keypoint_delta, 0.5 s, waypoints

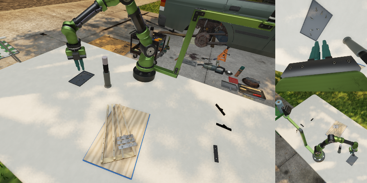R -309 443 638, 2 100 1, 95 -2 31, 13. Camera 562, 6 69 72, 100 -8 0

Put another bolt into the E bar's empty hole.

R459580563507500484486501514
